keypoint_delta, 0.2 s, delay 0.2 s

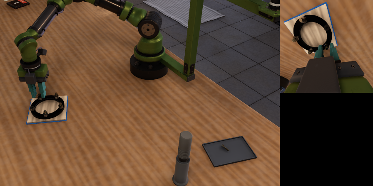R -382 755 924, -1 100 0, -100 -1 2, 25. Camera 802, 0 63 78, 100 0 0

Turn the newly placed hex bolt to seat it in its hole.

R500501501475500501525500500
